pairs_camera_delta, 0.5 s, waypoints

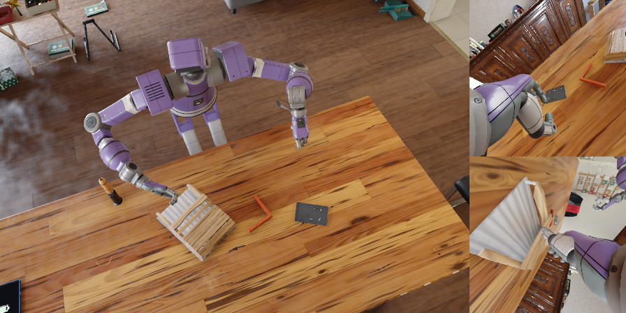R -309 228 1652, 29 95 -13, 94 -26 23, 0, tips 65 96 79, 23 81 105, 5 84 111, -13 78 106. L 272 -61 1646, 8 53 84, -15 -83 54, 13, tips 17 -27 106, 18 -67 108, 7 -44 74, -10 -40 66. Base. Camera 2397, -7 -53 -84

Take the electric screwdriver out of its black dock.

R: position x=+0 y=-1 z=-2 rotation rx=+0.2 ry=-0.2 rz=+0.1 thumb thumb_x=+0 thumb_y=+0 thumb_z=-1 index index_x=+0 index_y=+0 index_z=+0 middle middle_x=+0 middle_y=+0 middle_z=+0 ring ring_x=+0 ring_y=-1 ring_z=+0 | L: position x=-1 y=-1 z=+1 rotation rx=-0.2 ry=+0.0 rz=+0.0 grip=-1 thumb thumb_x=+0 thumb_y=-2 thumb_z=+0 index index_x=-1 index_y=+0 index_z=+0 middle middle_x=+0 middle_y=+0 middle_z=+0 ring ring_x=+0 ring_y=+0 ring_z=+0 | base forward=-80 left=-5 turn_left=-14.9
